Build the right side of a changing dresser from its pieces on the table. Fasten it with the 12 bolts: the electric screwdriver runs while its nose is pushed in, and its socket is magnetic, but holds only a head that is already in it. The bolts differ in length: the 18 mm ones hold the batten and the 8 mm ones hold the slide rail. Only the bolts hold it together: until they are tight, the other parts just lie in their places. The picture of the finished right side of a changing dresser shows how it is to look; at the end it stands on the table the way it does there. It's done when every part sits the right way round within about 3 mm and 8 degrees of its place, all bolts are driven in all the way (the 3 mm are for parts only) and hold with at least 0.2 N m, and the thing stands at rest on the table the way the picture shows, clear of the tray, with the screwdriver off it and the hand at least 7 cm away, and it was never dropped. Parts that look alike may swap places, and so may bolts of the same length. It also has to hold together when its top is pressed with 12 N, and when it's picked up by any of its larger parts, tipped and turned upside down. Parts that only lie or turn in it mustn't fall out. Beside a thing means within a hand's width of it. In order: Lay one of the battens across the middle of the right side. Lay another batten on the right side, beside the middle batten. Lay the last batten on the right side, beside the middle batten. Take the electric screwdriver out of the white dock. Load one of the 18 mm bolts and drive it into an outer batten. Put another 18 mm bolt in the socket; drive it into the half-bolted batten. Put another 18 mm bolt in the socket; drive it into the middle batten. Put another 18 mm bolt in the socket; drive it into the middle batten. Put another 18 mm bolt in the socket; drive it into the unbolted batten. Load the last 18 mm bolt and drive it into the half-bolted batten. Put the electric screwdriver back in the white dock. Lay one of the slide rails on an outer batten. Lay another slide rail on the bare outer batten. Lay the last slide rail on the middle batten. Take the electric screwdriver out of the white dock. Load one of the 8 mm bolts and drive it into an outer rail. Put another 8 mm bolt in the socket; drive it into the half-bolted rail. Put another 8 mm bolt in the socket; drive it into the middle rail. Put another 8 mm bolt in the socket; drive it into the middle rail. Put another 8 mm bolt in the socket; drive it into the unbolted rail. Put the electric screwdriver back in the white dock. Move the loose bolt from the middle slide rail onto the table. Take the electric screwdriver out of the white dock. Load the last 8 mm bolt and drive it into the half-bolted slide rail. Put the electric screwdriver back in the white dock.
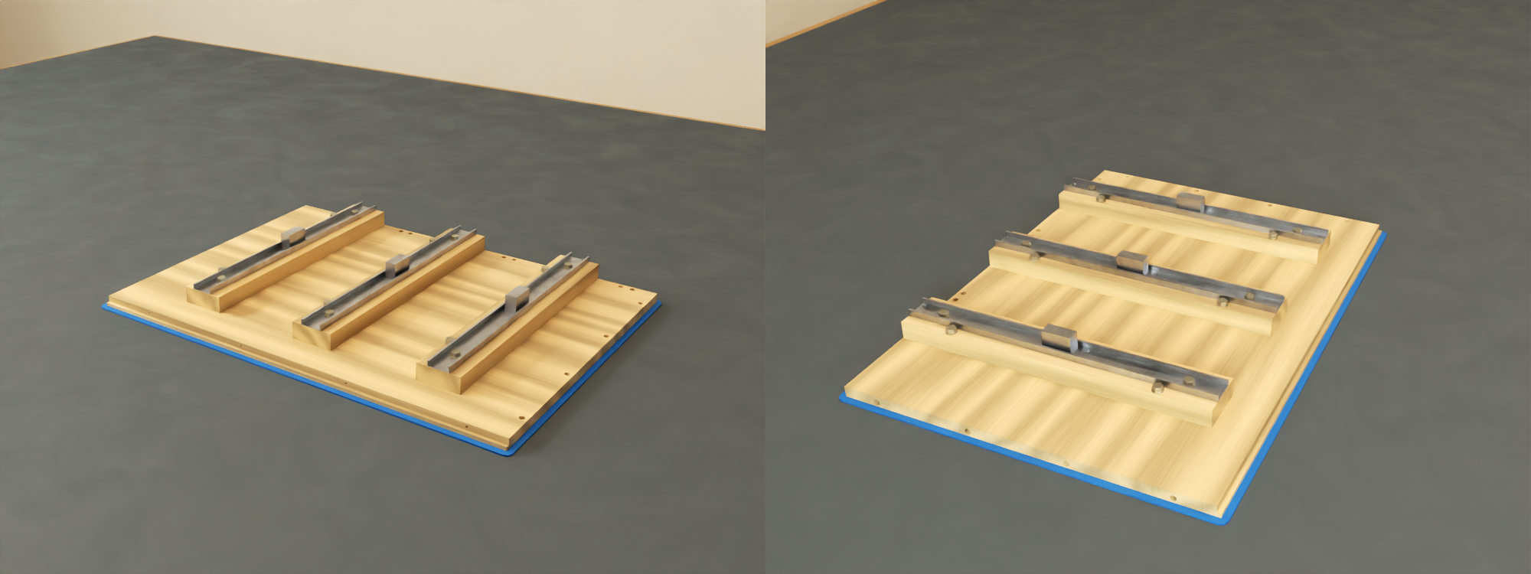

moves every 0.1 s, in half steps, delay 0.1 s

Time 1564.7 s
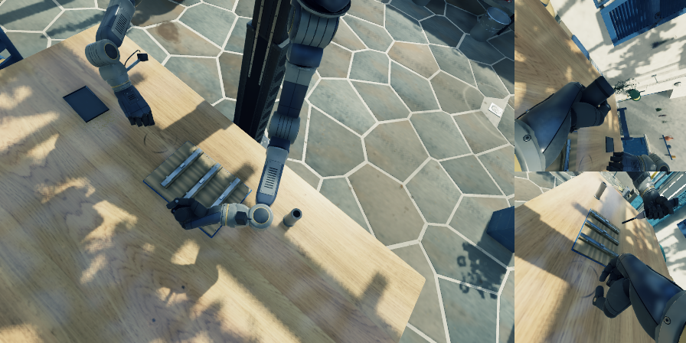C563 R434703386500600500567500426002t517535606i518560608m506543574r490541566l479539559e416648480 L473667307423490563562469572000t537435602i520465571m505466571r491470567l479471566e549667370

L574454558479476507500i501489484
L575458560479476507500
L575462560479476507500
L575464560477476508500t497491494
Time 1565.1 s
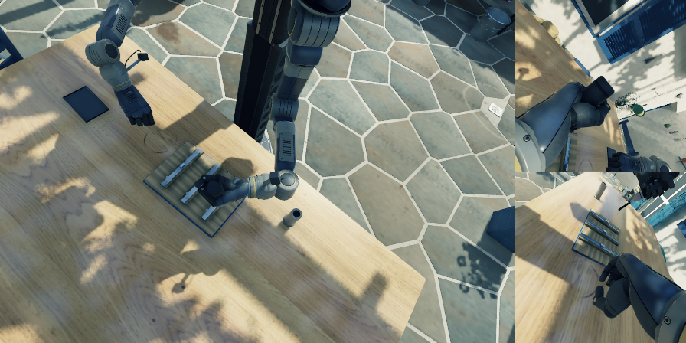C563 R434703386500600500567500426002t517535606i518560608m506543574r490541566l479539559e416648480 L488658318413494548549484586000t536435602i519465571m505466571r491470567l479471566e550671393

L577466561477476506500i502489484
L579468565477476506500
L576476562479476507500e456478573
L569486556479478507500
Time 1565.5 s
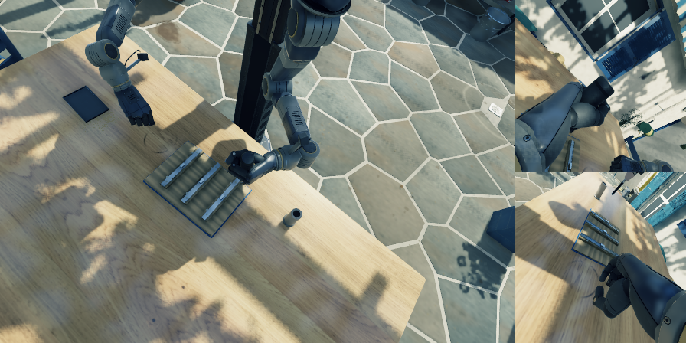C563 R434703386500600500567500426002t517535606i518560608m506543574r490541566l479539559e416648480 L505651331405495530530501595000t536435602i519465571m505466571r491470567l479471566e544669415

L554494542483484506500
L535498528489492504500
L520500514494496502500
L508500505
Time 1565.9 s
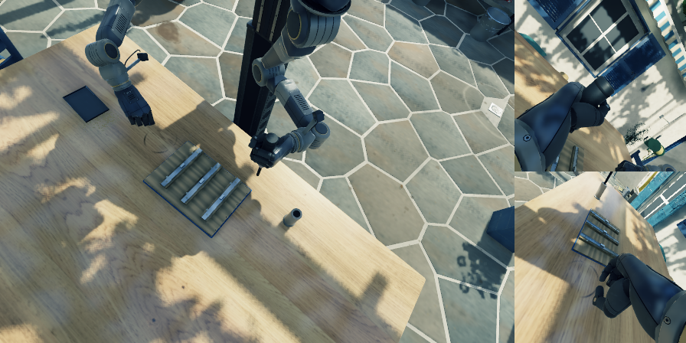C563 R434703386500600500567500426002t517535606i518560608m506543574r490541566l479539559e416648480 L517649340402494518517512598000t536435602i519465571m505466571r491470567l479471566e536665425

L503500503497502499500
L501498502
hold
B500501500
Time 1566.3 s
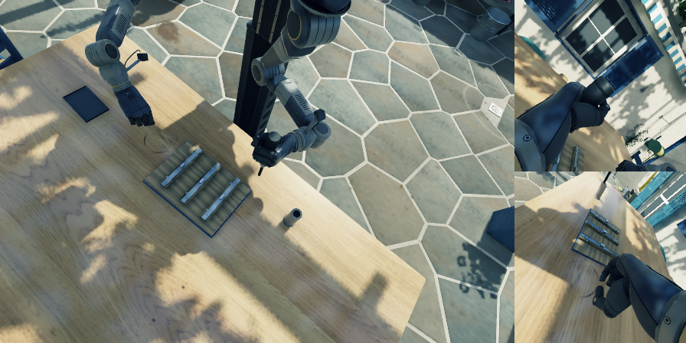C563 R434703386500600500567500426002t517535606i518560608m506543574r490541566l479539559e416648480 L517649340402494517516514598000t536435602i519465571m505466571r491470567l479471566e536664425

B500509500
Li503489484 B501523500
B501538499
L514502491502500499500l500490480 B501549499
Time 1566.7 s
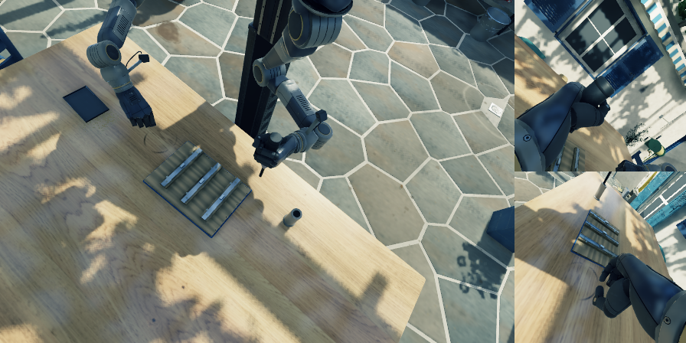C563 R436703384500600500567499426002t517535606i518560608m506543574r490541566l479539559e420648477 L519649339402494518517514598000t536435602i519465571m505466571r491470567l479471566e540664422

R511498494501500502500 Lt498491495 B501555500
B501557500
B501553499
Lt498491494 B501545499
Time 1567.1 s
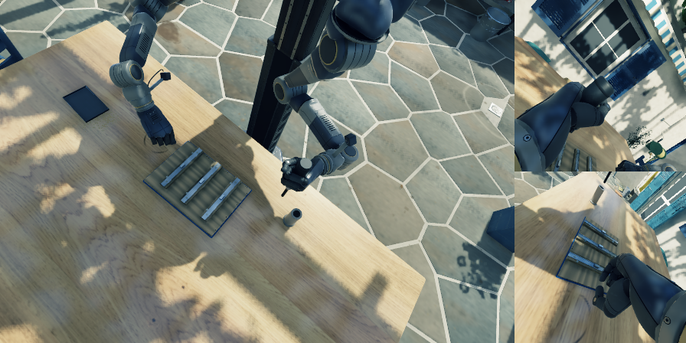C563 R456703367499600500567501426002t517535606i518560608m506543574r490541566l479539559e438648462 L539649321402493518517513598000t536435603i520465571m505466571r491470567l479471566e557665406

B501534500
B501520500
Li502489484
hold
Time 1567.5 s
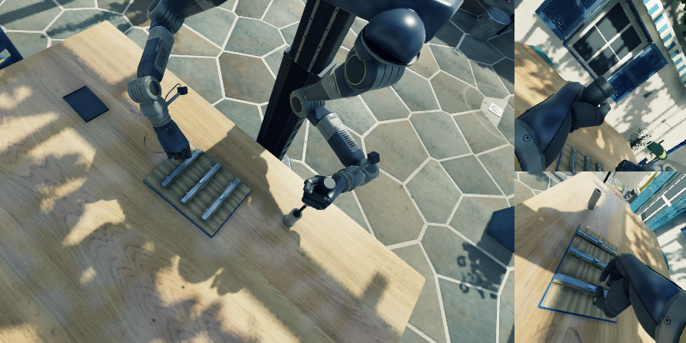C563 R468703357499600500567501426002t517535606i518560608m506543574r490541566l479539559e449648452 L551650311402493518517513598000t537435602i520465571m506466571r491470567l479471566e569664396

hold
Ll499490480
hold
hold
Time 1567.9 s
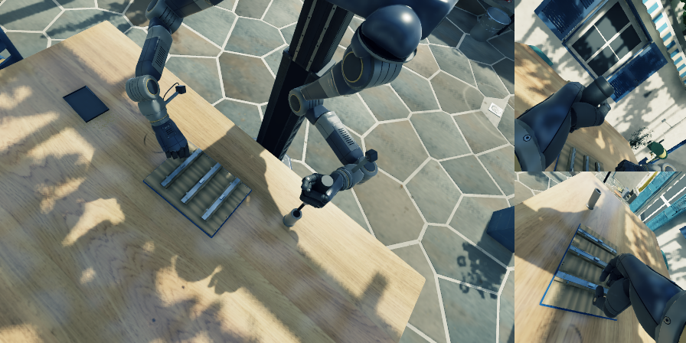C563 R466703358500600500567500426002t517535606i518560608m506543574r490541566l479539559e449648452 L549649312402494518517514598000t537435602i520465571m506466571r491470567l479471566e569664396

hold
hold
Lt497491494
hold
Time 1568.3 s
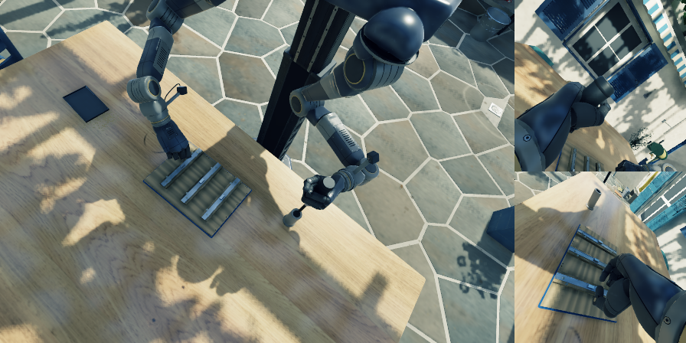C563 R467703358500600500567500426002t517535606i518560608m506543574r490541566l479539559e449648452 L550649312402494518517513598000t537435602i520465571m506466571r491470567l479471566e569664396

hold
hold
hold
hold
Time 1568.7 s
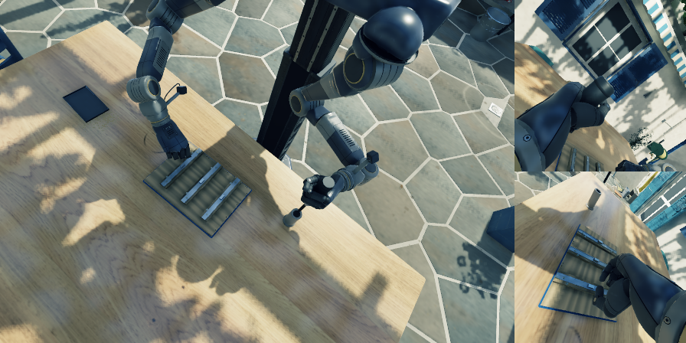C563 R467703358500600500567500426002t517535606i518560608m506543574r490541566l479539559e449648452 L550649312402494518517513598000t536435602i520465571m505466571r491470567l479471566e569664396

hold
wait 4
L503504501
L505510502
L505520502
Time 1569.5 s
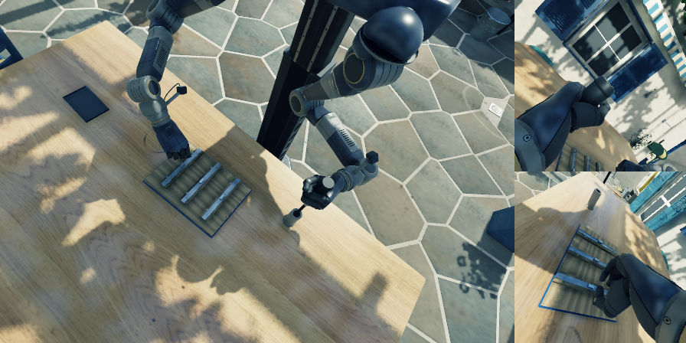C563 R467703358500600500567500426002t517535606i518560608m506543574r490541566l479539559e449648452 L550650312402493518517513598000t536435602i520465571m505466571r491470567l479471566e569664396

L505530502
L505542502
L505550502
L505556502
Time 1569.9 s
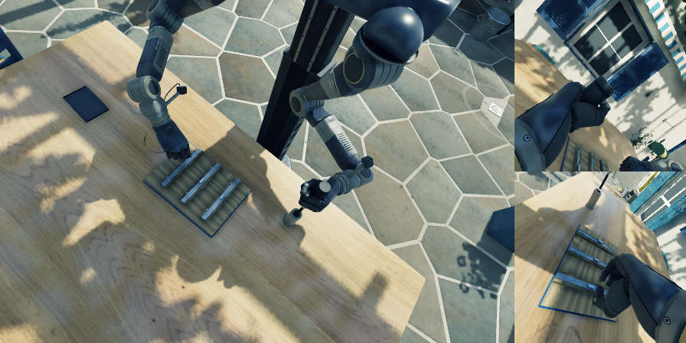C563 R467703358500600500567500426002t517535606i518560608m506543574r490541566l479539559e449648452 L551658312402493518517513598000t536435602i520465571m505466571r491470567l479471566e569664396

L503558501
L501556502
L501550502
L503542501
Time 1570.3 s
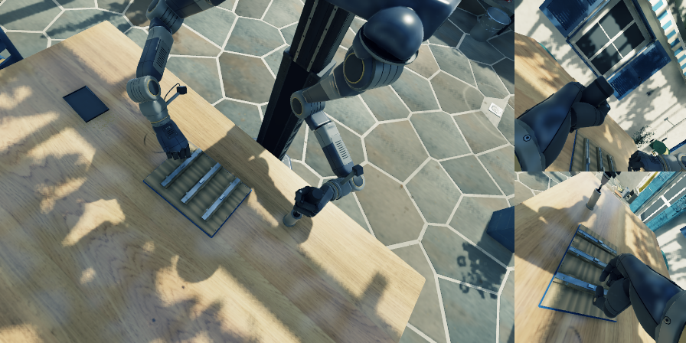C563 R467703358500600500567500426002t517535606i518560608m506543574r490541566l479539559e449648452 L551671312402493518517513598000t536435602i520465571m505466571r491470567l479471566e570665395

L503534501
L503524501i501489484
L503516501
L501512502
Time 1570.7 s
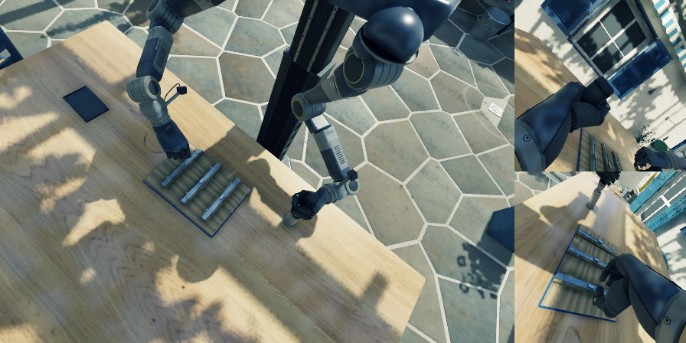C563 R467703358500600500567500426002t517535606i518560608m506543574r490541566l479539559e449648452 L551679312402493518517513598000t536435602i519465571m505466571r491470567l479471566e571666393

L501510502
Li502489484
L501502502
hold
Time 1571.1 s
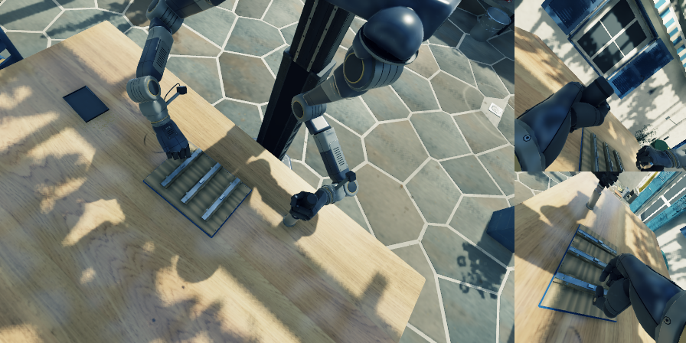C563 R467703358500600500567500426002t517535606i518560608m506543574r490541566l479539559e449648452 L551681312402494518517513598000t536435602i519465571m505466571r491470567l479471566e571666392

hold
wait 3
L503500501501500502500t498500501i501497497m500495494r499493492l499493491
Lt498509509i501500511m500498500r499494495
Lt495531521i501488539m500488527r499496512l500497500
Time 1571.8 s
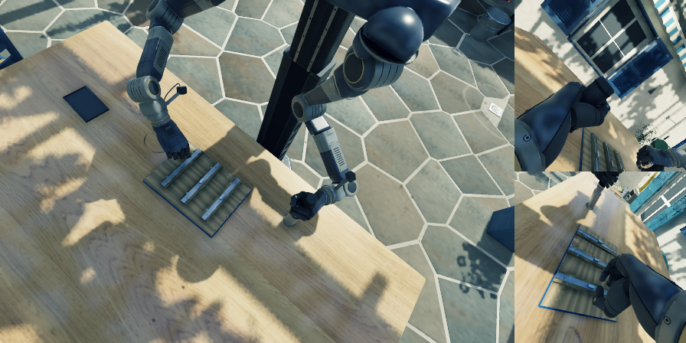C563 R467703358500600500567500426002t517535606i518560608m506543574r490541566l479539559e449648452 L551681312402493518517514598000t536435602i519465572m505466572r491470568l479471566e571666392

Lt487556521i503456553m499464546r497474544l498489525
Lt484558513i502436542m498433547r496441552l493459541
L499500503500500500500t485543502i500446515r497429537l491434530
Lt490524496i499469497m500470506r499449510l495438508
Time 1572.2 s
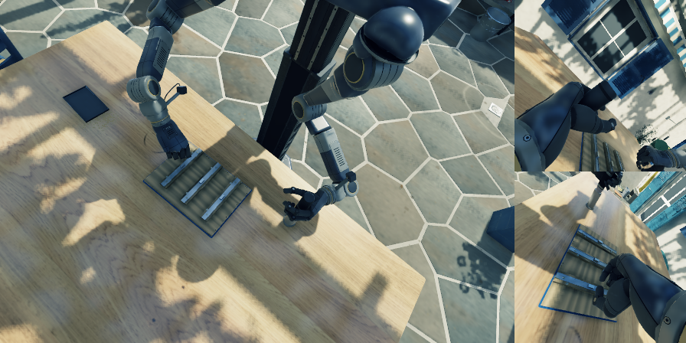C563 R467703358500600500567500426002t517535606i518560608m506543574r490541566l479539559e449648452 L551681312402494518517513598043t525487627i522426627m504432620r488447612l475459595e571666392

Lt495512497m500487499l503467495
Li500494498r501493498l503488495
Lt499503499l502495498
R501494502t500491500i499509500 L503498501
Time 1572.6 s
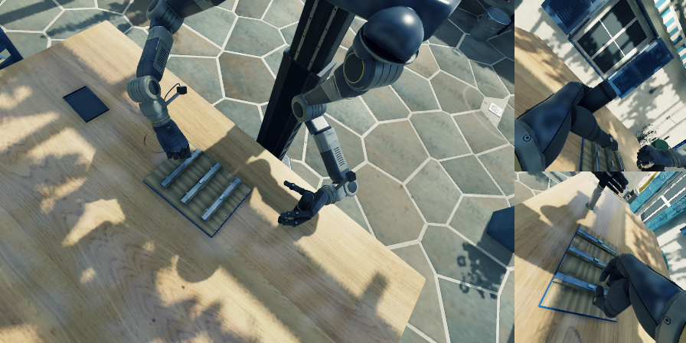C563 R467703358500600500567500426002t517535606i518560608m506543574r490541566l479539559e449648452 L551681312402494518517513598096t516511624i521399626m504397626r487396622l470399604e571666392

R501484502t499484501i498517500 L506496500r500499500
R501468502t497480507i497520507 L513492500
R503448501t497484509i498514508 L523484498
R503436501t497489507i499509507 L526470497
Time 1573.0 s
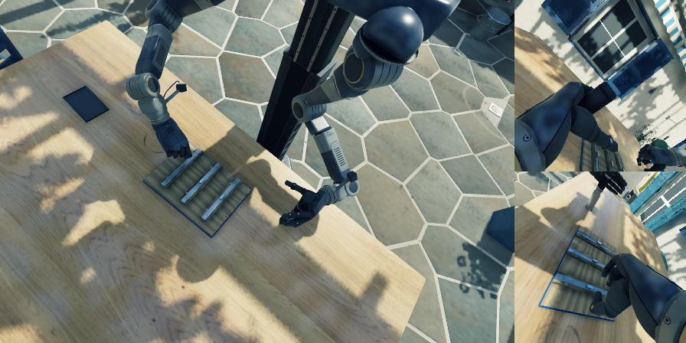C563 R467699358500600500567500426024t516520608i516575610m506543574r490541566l479539559e448647452 L552680312402494518517513598096t515512623i521396625m504394625r488393622l472397603e571667392

R503434501 L524452496
R502444499 L518434498
R502460499t501499500 L513418500
R501478502t502500500e489486498 L508410499
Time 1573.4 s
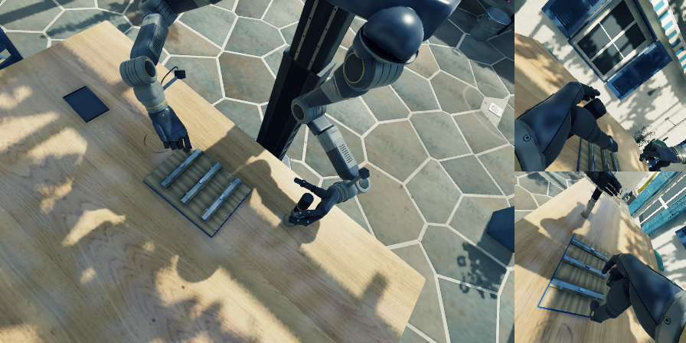C563 R467686358499600500567500426039t513509615i515584617m506543574r490541566l479539559e445643451 L557670311402494518517513598096t515512623i521396625m504394625r488393622l472397603e571667391

R503492501 L508408499
R503498501 L509412501
L508420499
L508438499
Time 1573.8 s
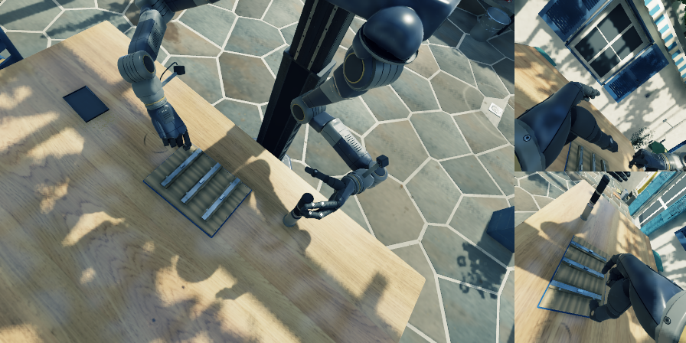C563 R467683358500600500567500426039t515509615i515584617m506543574r490541566l479539559e443641451 L559650311402494518517513598096t515512623i521396625m504394625r488393622l472397603e571667391

L506460500
L503478501
hold
hold
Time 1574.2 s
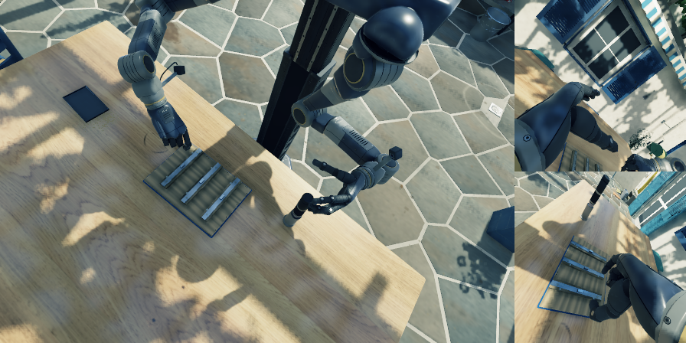C563 R467683358500600500567500426039t515509615i515584617m506543574r490541566l479539559e443641451 L560640310402494518517513598096t515512623i521396625m504394625r488393622l472397603e572668388

L503500501
hold
hold
hold
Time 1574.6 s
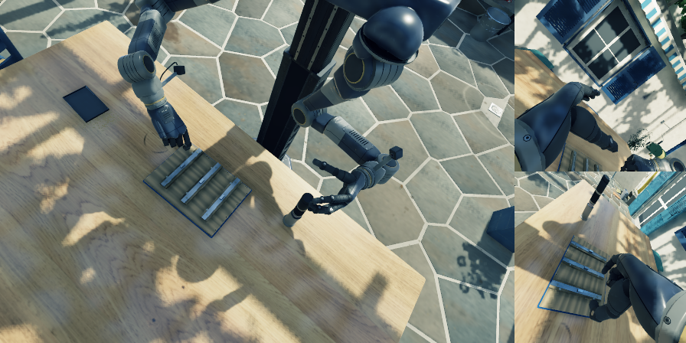C563 R467683358500600500567500426039t515509615i515584617m506543574r490541566l479539559e443641451 L560640311402494518517513598096t515512623i521396625m504394625r488393622l472397603e572668388

hold
hold
hold
hold
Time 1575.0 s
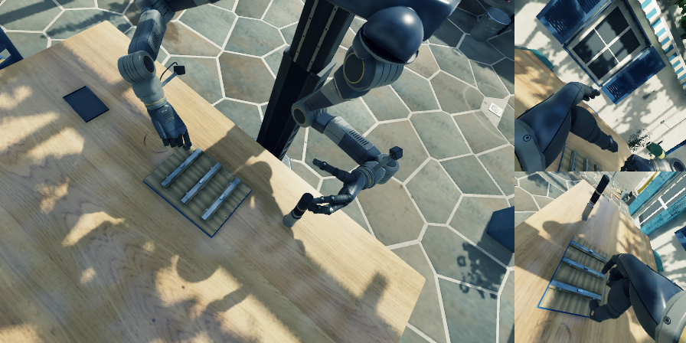C563 R467683358500600500567500426039t515509615i515584617m506543574r490541566l479539559e443641451 L560640310402494518517513598096t515512623i521396625m504394625r488393622l472397603e572668388

done
